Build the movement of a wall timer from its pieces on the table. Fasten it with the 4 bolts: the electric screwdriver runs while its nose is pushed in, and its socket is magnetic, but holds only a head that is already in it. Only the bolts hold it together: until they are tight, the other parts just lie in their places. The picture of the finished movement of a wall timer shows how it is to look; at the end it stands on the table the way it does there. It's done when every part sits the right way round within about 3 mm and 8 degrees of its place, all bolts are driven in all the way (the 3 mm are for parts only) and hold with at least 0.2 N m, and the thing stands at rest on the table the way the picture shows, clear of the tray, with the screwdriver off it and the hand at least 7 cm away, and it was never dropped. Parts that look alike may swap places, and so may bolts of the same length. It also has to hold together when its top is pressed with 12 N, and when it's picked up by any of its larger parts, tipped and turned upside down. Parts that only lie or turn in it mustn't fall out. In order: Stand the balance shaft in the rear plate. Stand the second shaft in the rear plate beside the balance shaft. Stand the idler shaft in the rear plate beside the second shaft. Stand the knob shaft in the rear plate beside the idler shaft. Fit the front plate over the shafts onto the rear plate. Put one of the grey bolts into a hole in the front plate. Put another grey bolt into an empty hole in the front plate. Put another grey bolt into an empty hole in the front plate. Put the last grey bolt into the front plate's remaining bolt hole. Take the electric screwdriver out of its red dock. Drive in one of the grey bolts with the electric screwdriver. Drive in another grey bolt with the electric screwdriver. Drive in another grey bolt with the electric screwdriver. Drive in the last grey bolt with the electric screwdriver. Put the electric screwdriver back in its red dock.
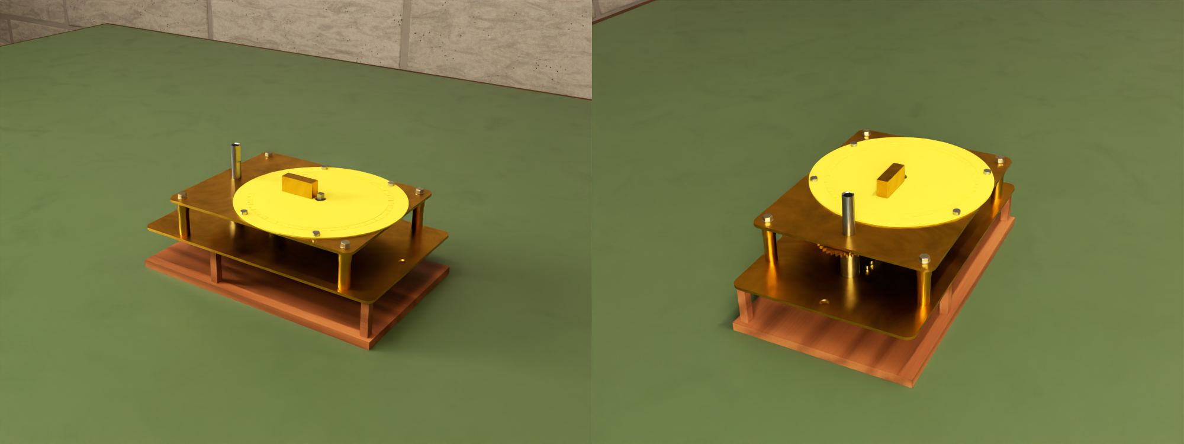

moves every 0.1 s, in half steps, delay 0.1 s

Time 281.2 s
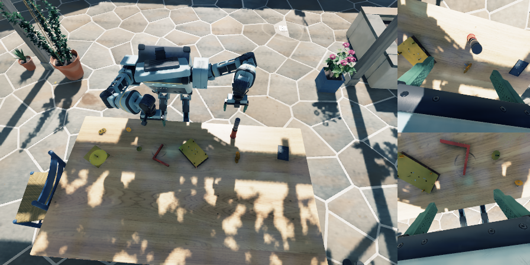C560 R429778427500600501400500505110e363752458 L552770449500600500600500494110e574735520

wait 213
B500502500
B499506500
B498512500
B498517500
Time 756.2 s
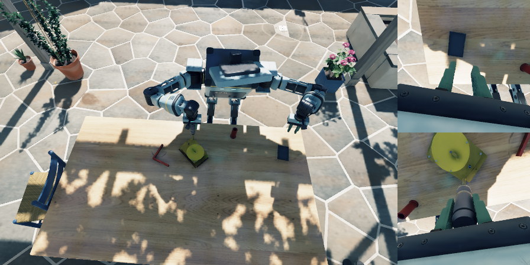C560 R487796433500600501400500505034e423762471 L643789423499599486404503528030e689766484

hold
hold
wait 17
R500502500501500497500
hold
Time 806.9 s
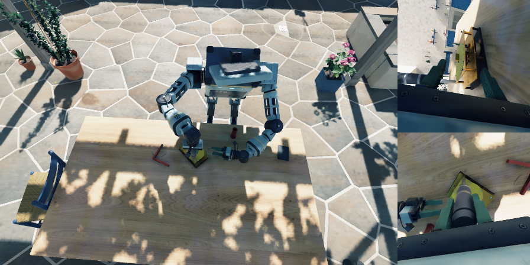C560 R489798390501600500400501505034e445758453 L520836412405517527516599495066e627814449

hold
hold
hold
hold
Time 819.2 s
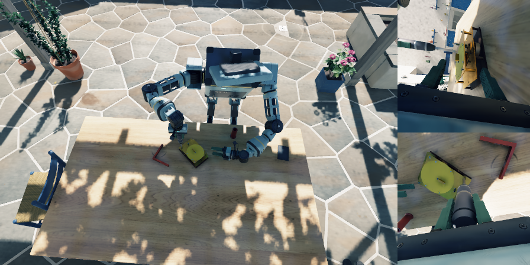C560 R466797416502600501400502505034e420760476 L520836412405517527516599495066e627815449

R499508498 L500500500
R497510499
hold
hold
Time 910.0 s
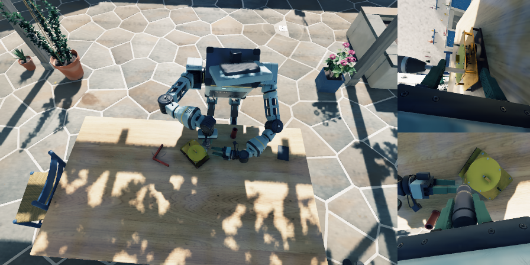C560 R511797407502600500400502498034e448757452 L520836412405517527516599495066e627815449

R498498501
R498494501
hold
hold
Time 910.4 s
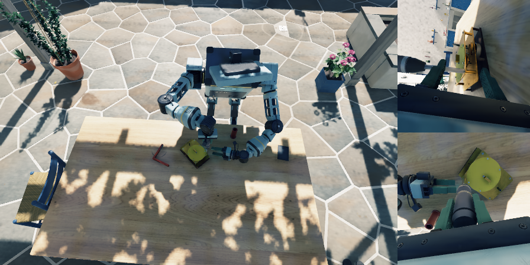C560 R510797407502600500400502498034e448757452 L520836412405517527516599495066e627815449

hold
hold
hold
hold
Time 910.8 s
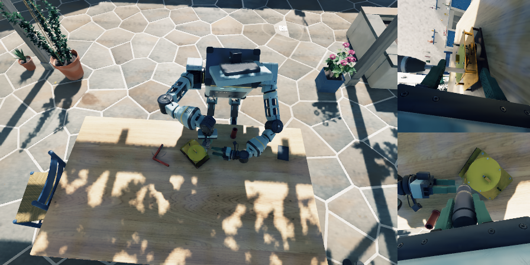C560 R510797407502600500400502498034e448757452 L520836412405517527516599495066e627815449

hold
hold
hold
hold
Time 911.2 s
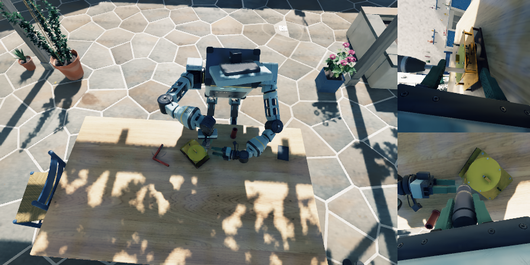C560 R510797407502600500400502498034e448757452 L520836412405517527516599495066e627815449

hold
hold
hold
hold
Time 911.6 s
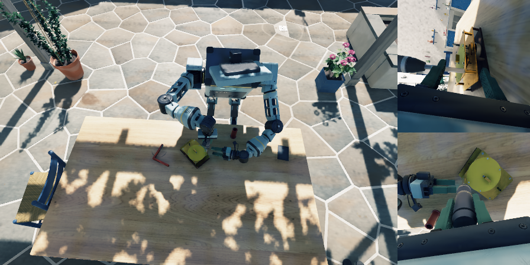C560 R510797407502600500400502498034e448757452 L520836412405517527516599495066e627815449

hold
hold
hold
hold
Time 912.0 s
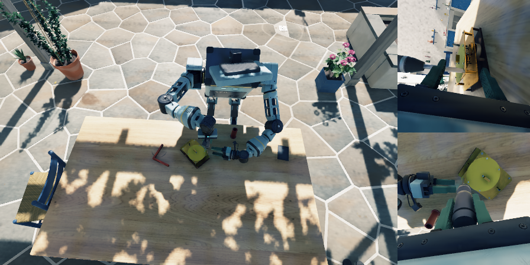C560 R510797407502600500400502498034e448757452 L520836412405517527516599495066e627815449

hold
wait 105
L500500500500500500460
L499498503499500498460
L498496504499498498460
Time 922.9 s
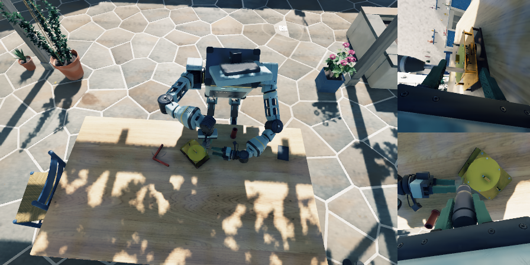C560 R510797407502600500400502498034e448757452 L520836412405517527517598495050e627814449

L495494507501494497460
L493492511500492496465
L490488515500492496500
L490486515500490496500
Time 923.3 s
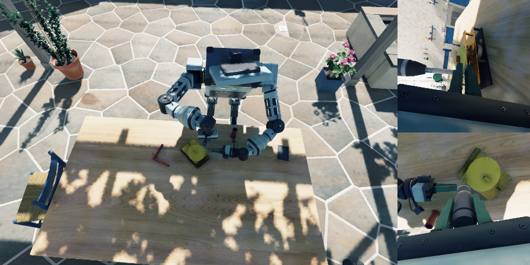C560 R510797407502600500400502498034e448757452 L518835414405520522519598496000e631814449

L487486517499490494500
L484488516498490497500
L479494512499492498500
L474500510
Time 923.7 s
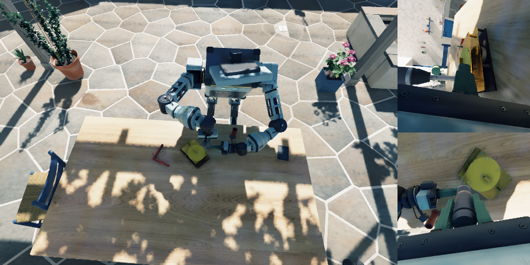C560 R510797407502600500400502498034e448757452 L515832417404523515523597496000e633812449

L466502510499498498500
L464508509
L465510506
L465512506
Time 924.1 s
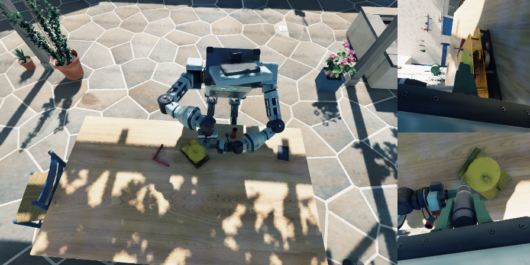C560 R510797407502600500400502498034e448757452 L507834419404524515523597496000e627812448

L466508505
L470506503e475498493
Re501492502 L479504503
L488506502
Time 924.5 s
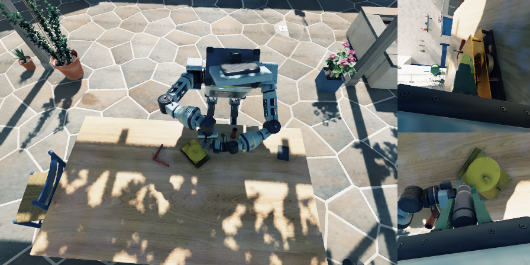C560 R510797407502600500400502498034e448756452 L501835420404524515524597496000e622812447

L494504501
L496506500
hold
hold
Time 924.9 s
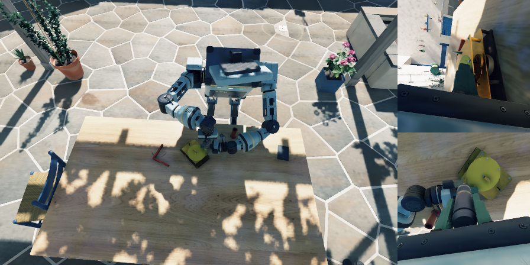C560 R510797407502600500400502498034e448756452 L500836420404524515523597496000e620813447

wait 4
L500502500
hold
L499504503
hold
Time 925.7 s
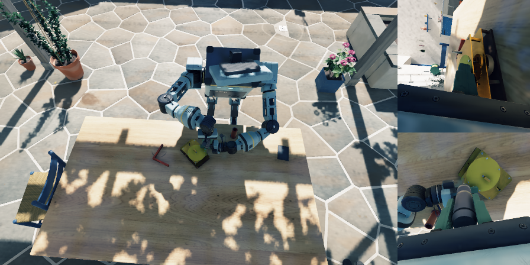C560 R510797407502600500400502498034e448756452 L500836420404524514523597496000e620813448

L500504500
L500504500
hold
L500502500
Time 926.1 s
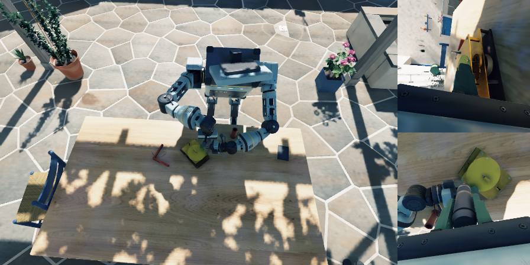C560 R510797407502600500400502498034e448756452 L500837420404524514523597496000e620813448

L500504500
hold
L500506500
L500500500
hold
L500500500500500500500
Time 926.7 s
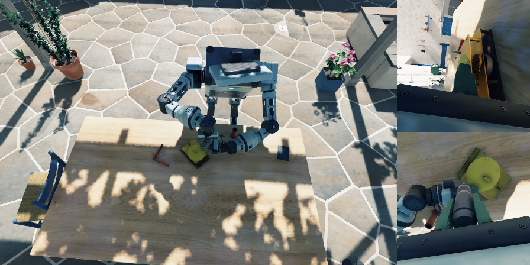C560 R510797407502600500400502498034e448756452 L500837420404524515523597496000e620814448

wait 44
L498502501
L498504501
hold
R500496500
R500494500
R500492500
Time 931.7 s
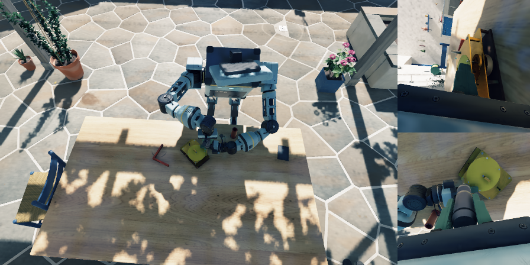C560 R510797407502600500400502498034e448756452 L500837420404523515523597496000e620814448

hold
R500494500
hold
hold
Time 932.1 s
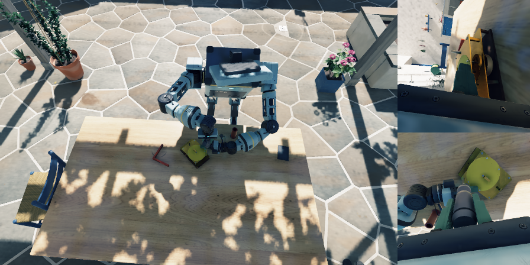C560 R510796407502600500400502498034e448755452 L500837420404523515523597496000e620814448

R499496498
hold
hold
hold
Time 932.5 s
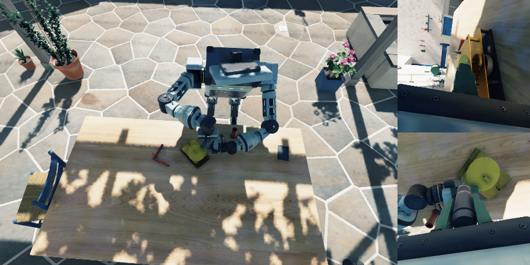C560 R510795407502600500400502498034e448755452 L500837420404523515523597496000e620814448

hold
hold
R500498500
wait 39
R500496500
R500492500
R500484500 L500500500
R498478501 L500496500
R499474503 L503492501
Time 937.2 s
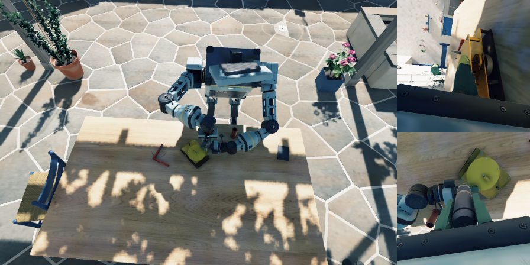C560 R510794407502600500400502498034e448754452 L500837420404523515523597496000e620814448

R500472500 L509488500502498499500
R500476500 L517488497
R500482500 L528488496
R500488500 L535486496
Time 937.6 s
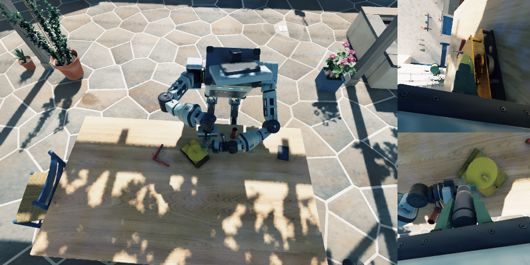C560 R510789407502600500400502498034e449752452 L502835419404524514524597497000e624812448

L540486493
L542490492
L540494493498502501500
L536496491499504503540
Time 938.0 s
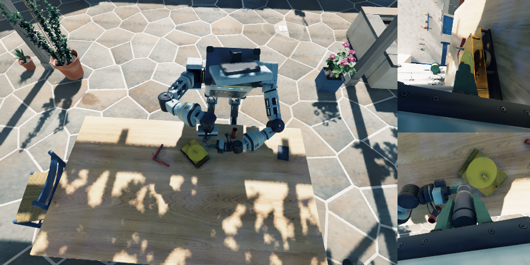C560 R510788407502600500400502498034e449752452 L511832418404524514523597497000e631811449

L533500488502508503540
L530508483502510503540e502504503
L526518481500512504540
L521520481501512506539
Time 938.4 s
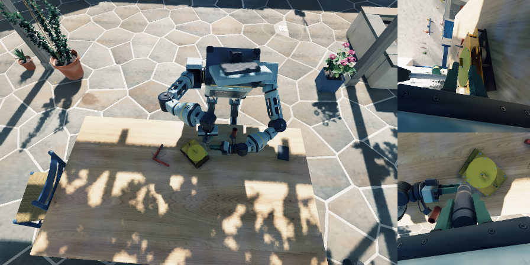C560 R510788407502600500400502498034e449752452 L518833415404521520521598496035e632813450

L517518486503510505500
L512512489500508504500
L508508493499506503500
L502504496500504500500
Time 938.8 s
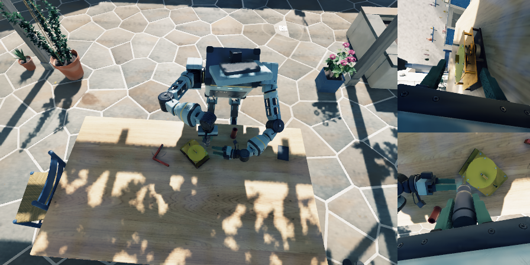C560 R510788407502600500400502498034e449752452 L521837412405518527517598495067e628815450

hold
L500500500
hold
hold
hold
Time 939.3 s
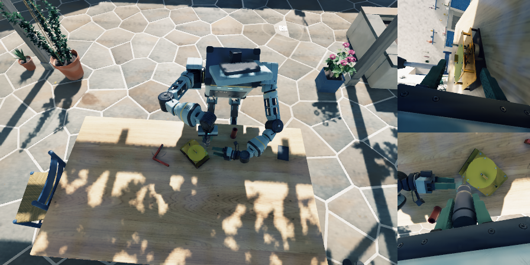C560 R510788407502600500400502498034e449752452 L521837412406518528517598495067e628814450

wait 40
L506496499
L514490497
L526478492
L536466491499500498500
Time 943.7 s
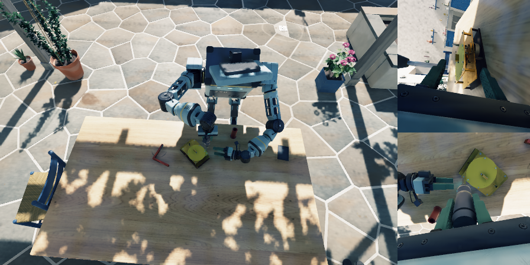C560 R510788407502600500400502498034e449752452 L524835411406518528517598495067e630813450

L552462494496500493500
L562462499496500489500e565458497
L572464505494498481500
L581466509491498475500
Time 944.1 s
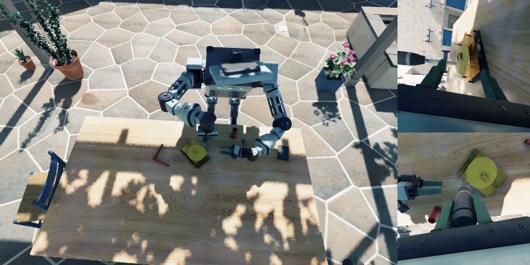C560 R510788407502600500400502498034e449752452 L537827411407527526526596492067e644805449

L588470512489500472500
L591472510489500469500
L593474509488498467500e570428518
L594472508487498468500
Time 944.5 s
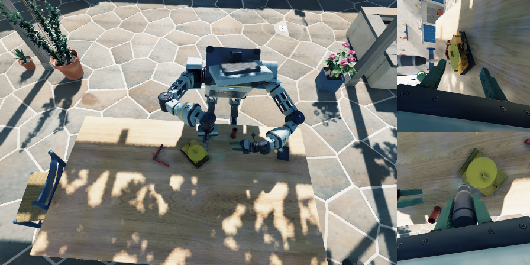C560 R510788407502600500400502498034e449752452 L556821413416549521547587485067e660791453

L594470508488500470500
L595470510489500469500
L591468510489498469500
L587468508489498469500e541446532
